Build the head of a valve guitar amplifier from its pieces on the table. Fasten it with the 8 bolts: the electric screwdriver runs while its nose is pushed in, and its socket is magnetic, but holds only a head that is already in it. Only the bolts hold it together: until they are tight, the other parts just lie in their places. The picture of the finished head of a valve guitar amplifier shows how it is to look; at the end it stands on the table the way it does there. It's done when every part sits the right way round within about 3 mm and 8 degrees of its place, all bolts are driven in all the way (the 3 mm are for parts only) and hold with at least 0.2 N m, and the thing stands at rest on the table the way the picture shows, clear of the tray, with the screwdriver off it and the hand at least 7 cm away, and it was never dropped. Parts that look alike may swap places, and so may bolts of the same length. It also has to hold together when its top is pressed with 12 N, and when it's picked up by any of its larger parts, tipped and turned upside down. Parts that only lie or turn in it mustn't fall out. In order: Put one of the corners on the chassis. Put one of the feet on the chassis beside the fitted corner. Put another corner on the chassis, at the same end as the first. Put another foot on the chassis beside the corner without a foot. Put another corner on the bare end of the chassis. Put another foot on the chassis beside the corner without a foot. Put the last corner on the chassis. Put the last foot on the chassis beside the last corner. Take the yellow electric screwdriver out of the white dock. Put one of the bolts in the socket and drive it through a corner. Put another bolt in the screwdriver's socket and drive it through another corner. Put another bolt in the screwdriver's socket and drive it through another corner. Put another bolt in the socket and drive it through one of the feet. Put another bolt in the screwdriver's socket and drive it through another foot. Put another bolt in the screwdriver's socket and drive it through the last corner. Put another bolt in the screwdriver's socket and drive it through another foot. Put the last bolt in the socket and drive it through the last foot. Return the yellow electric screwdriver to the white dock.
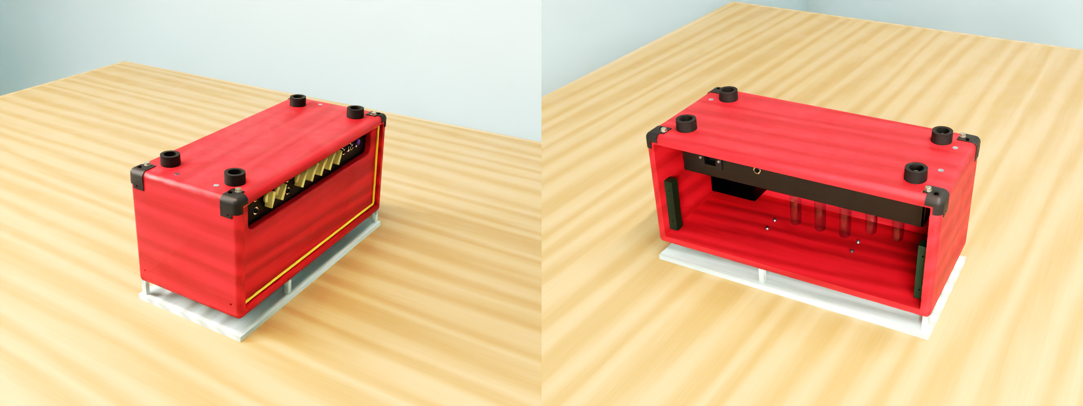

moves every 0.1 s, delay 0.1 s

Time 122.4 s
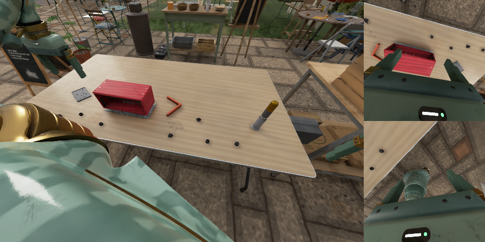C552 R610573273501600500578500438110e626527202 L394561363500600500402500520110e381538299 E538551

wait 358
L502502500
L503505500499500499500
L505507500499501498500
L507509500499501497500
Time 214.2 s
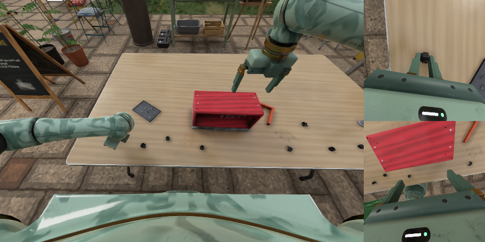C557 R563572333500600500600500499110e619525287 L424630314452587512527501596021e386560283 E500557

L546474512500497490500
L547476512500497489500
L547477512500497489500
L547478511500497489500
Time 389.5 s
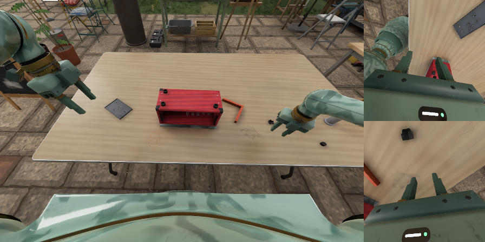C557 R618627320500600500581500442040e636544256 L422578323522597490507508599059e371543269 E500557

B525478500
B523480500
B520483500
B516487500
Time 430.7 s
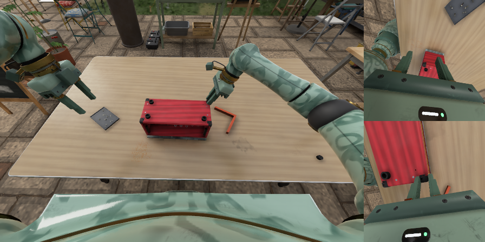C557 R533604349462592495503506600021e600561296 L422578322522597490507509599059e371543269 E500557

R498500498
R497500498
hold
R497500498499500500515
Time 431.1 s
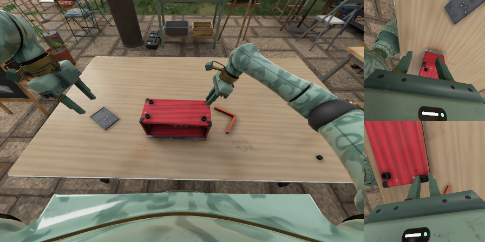C557 R533604349462592496503506600021e600560296 L421578322522597490507509599059e371543269 E500557

R497500498500500501504
hold
hold
R500501500499500500500
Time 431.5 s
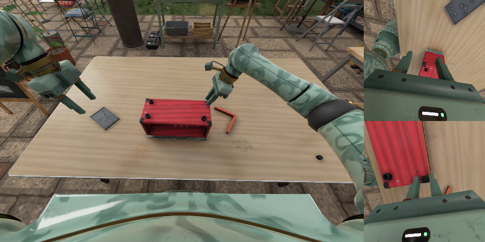C557 R533604349462592496503506600025e600561296 L422578323522597490507508599059e371543269 E500557

R500501499
hold
R500499500501500500505
R500498500500500500518
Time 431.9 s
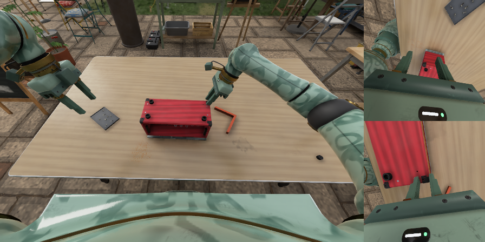C557 R533604348462592495503507600025e600560296 L422578323522597490507509599059e371543269 E500557

R501493500500500500500
R502487500500500500517
R503483500
R504483500
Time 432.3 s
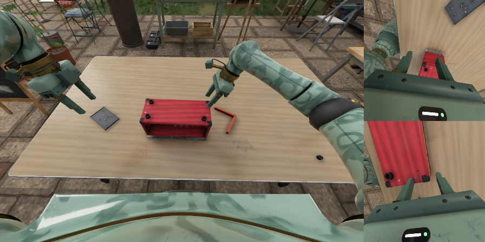C557 R533601348462592495503507600060e600559296 L422578322522597490507509599059e371543269 E500557

R503487500
hold
hold
hold
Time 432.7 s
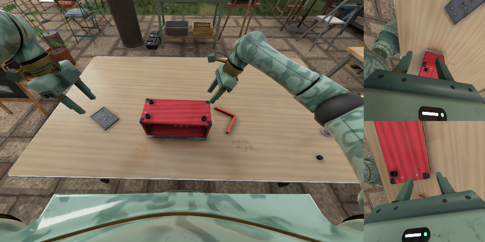C557 R534596349462592495503506600060e601556297 L422578323522597490507509599059e371543269 E500557

hold
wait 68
R503499498 L503500499500501500497
R507497495 L508500498501502500509
R516493491 L518501497501505501497
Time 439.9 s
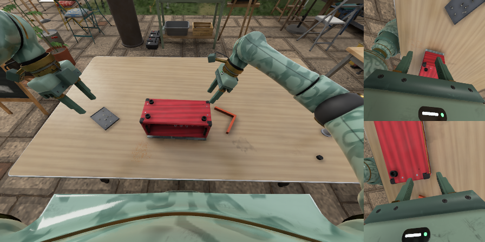C557 R535596348462592495503507600060e601556296 L422578322522597490507509599056e371543269 E500557

R526490486 L528504495502508502500
R536487482 L537505495502510502497
R543484478 L544506494502512502500
R545483476 L549506493503514503497
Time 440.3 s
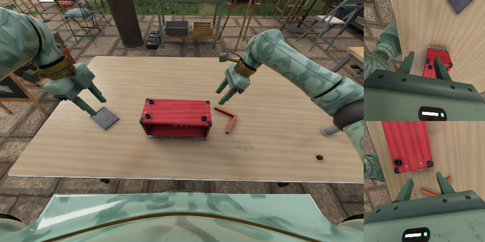C557 R545592343462592495503506600060e611554290 L433580321519598490518507598050e375545275 E500557

R545484474 L551507491503514503500
R545484473 L551507491503514502497
R545481475 L551507491503514502500e535511533
R542482477 L551507492504514502500
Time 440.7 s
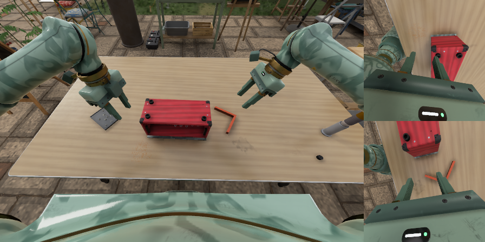C557 R564585332462592496503506600060e625548276 L454583317512599491538504593044e386548288 E500557

R538484478 L550508493503514502500
R530488481 L550508493503514503500
R521491487 L550508493503514503500e549507524
R512495493 L551508494503514502504
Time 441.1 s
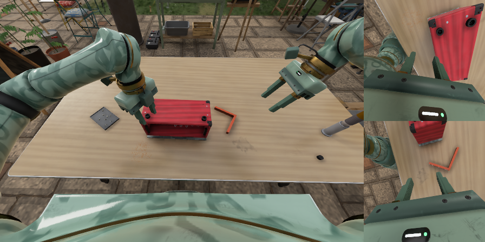C557 R579578323462592496503506600060e634541263 L476586314506600494556502583044e404551301 E500557

R504498497 L552509494503514502500
L548509495503513502500
L542507495503511501497e544508506
L532505495503509501500
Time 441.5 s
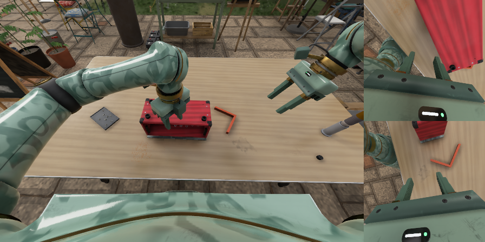C557 R582578321462592495503507600060e635540260 L498590311501600497572501569048e427553309 E500557

L521504497502506500500
L512502499501503500500
hold
hold
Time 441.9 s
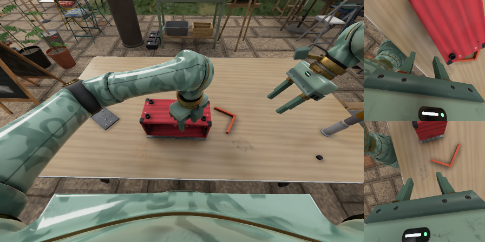C557 R582578321462592495503507600060e635540260 L508592310499600500578501562045e438555310 E500557

hold
hold
hold
B500498500
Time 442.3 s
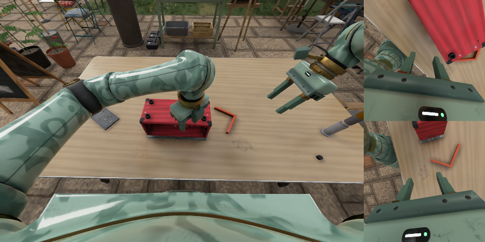C557 R582578321462592495503507600060e635540260 L508592310500600500578500562045e438555310 E500557

B500495500
B499492500
B498488500
B498483500
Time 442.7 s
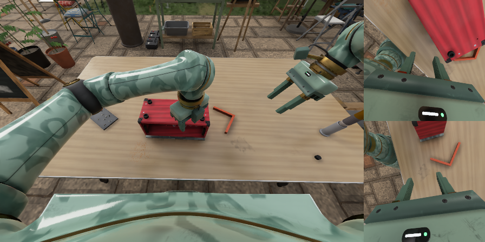C557 R582578321462592495503507600060e634540260 L508592310500600500578500562045e438555310 E500557

R501499499 B498480501
B498476501
B497473500
B497470500
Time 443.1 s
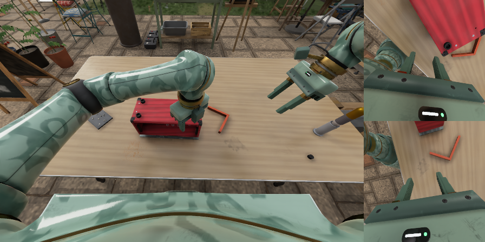C557 R582578321462592495503507600060e634540260 L508592310500600500578500562045e437555310 E500557

B497466500
B496463501
B496461501
B496458501
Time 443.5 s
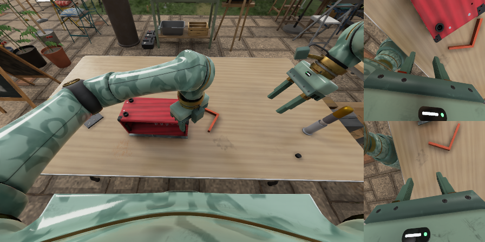C557 R582578321462592495503507600060e633540260 L508592310500600500578500562045e436555310 E500557

B496455501
B495453500
B495451500
B495450501
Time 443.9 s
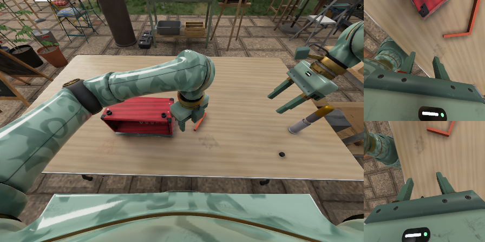C557 R582578321462592495503507600060e632540261 L508592310500600500578500562045e435555310 E500557

B495449501
B495448501
B494446501
B494445501
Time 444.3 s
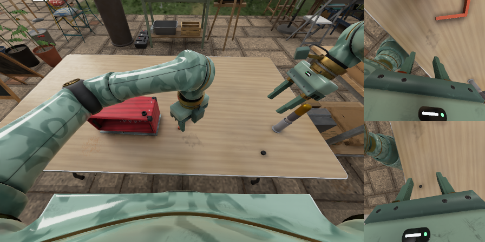C557 R582578321462592495503507600060e632540261 L508592310500600500578500562045e435555310 E500557

B495445501
B495446500
B494446500
B494446501
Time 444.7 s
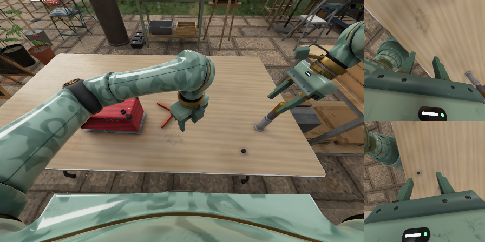C557 R582578321462592495503507600060e632540260 L508592310500600500578501562045e435555310 E500557

B495447501
B495448501
B495450501
B495452501
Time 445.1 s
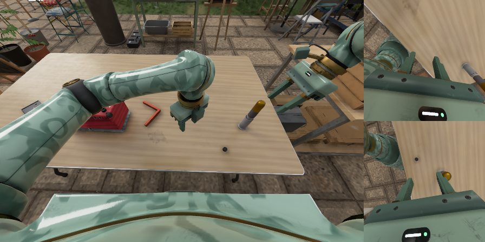C557 R582578321462592495503507600060e632540260 L508592310500600500578501562045e435555310 E500557

B495453500
B495455500
B496457501
B496460501
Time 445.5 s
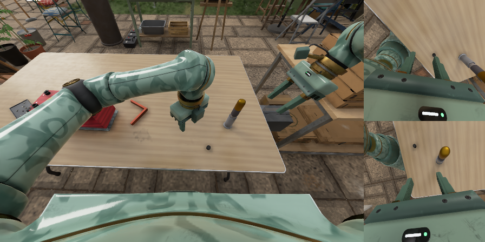C557 R582578321462592495503507600060e632540261 L508592310500600500578501562045e435555310 E500557

B496463501
B497466500
B497469500
B497472500
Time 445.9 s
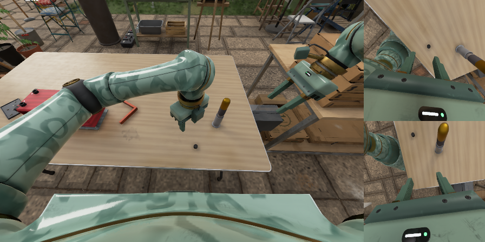C557 R582578321462592495503507600060e633540261 L508592310500600500578500562045e436555310 E500557

B498475501
B498479501
B498483500
B499487500
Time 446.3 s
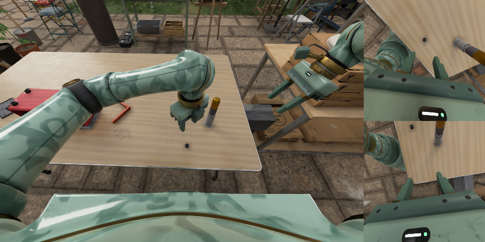C557 R582578321462592495503507600060e634540260 L508592310500600500578501562045e437555310 E500557

B499491500
B499494500
hold
hold
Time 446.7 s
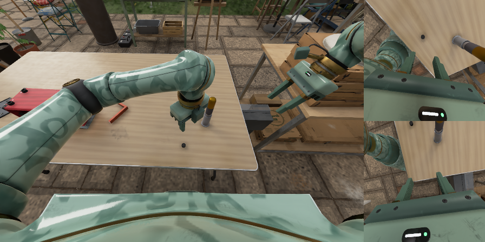C557 R582578321462592495503507600060e635540260 L508592310500600500578500562045e438555310 E500557

hold
hold
hold
hold
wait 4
